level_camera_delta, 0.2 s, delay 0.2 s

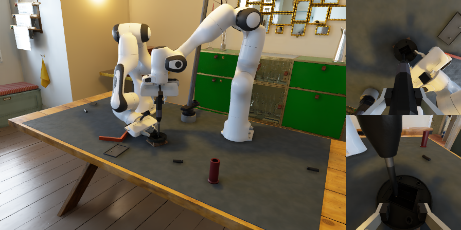R -104 586 1268, 79 33 -51, -54 1 -84, 45. L -63 401 1261, -1 100 0, -99 -1 -12, 32. Camera 633, 1 35 94, 100 -3 0

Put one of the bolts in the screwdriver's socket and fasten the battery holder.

R500504500499501501499 L499505501500500500469
